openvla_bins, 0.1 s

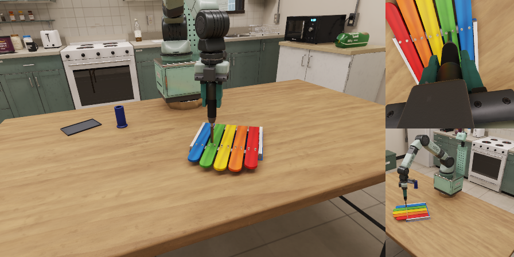R 60 -82 734, 3 90 43, -96 -9 26, 34. Camera 431, -4 -90 -43

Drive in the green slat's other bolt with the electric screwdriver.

128 128 128 128 128 128 66
